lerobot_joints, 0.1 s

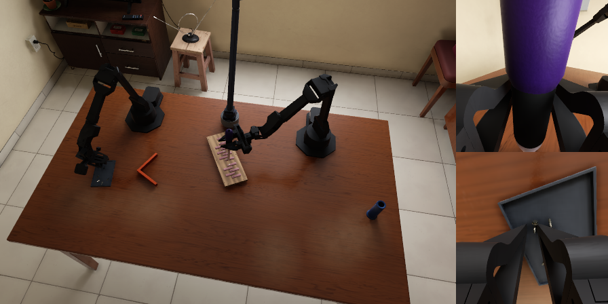R joints -19 15 113 0 52 -14, 412 -592 15, 0 -1 -100, 8 100 -1, 12. L joints 61 6 126 -1 -43 1, 310 20 222, 48 -88 1, -88 -48 -1, 29. Camera 1114 200 1395, -54 -10 -83, -18 98 -1
{"right_j1.pos": -19.0, "right_j2.pos": 15.0, "right_j3.pos": 112.8, "right_j4.pos": -0.4, "right_j5.pos": 52.2, "right_j6.pos": -14.4, "right_grip.pos": 18, "left_j1.pos": 60.6, "left_j2.pos": 5.6, "left_j3.pos": 126.5, "left_j4.pos": -1.5, "left_j5.pos": -42.8, "left_j6.pos": 0.7, "left_grip.pos": 45}

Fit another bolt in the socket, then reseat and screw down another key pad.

{"right_j1.pos": -18.8, "right_j2.pos": 15.0, "right_j3.pos": 112.8, "right_j4.pos": 0.0, "right_j5.pos": 52.2, "right_j6.pos": -14.5, "right_grip.pos": 10, "left_j1.pos": 60.6, "left_j2.pos": 5.6, "left_j3.pos": 126.5, "left_j4.pos": -1.5, "left_j5.pos": -42.8, "left_j6.pos": 0.7, "left_grip.pos": 29}
